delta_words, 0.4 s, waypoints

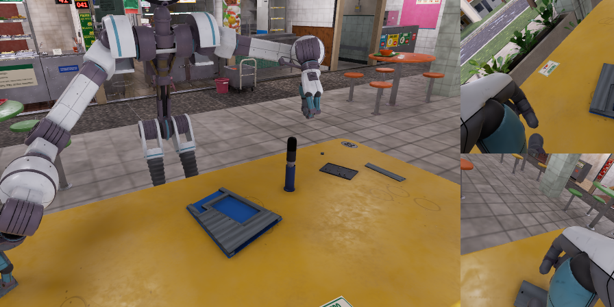R -659 662 642, -9 99 -13, -89 -2 45, 26, tips 25 26 134, 25 90 135, 9 54 93. L 276 369 1112, 1 100 1, -10 -1 100, 2, tips 24 -42 134, 26 -75 136, 9 -54 92. Base. Camera 1458, -1 42 91, 100 3 0

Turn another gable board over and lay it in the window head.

R down 37 ccw 1 open 1t500499500i500501500m500500500 L right 0 tipaway 0 open 1t500501500i500501499 B500500500
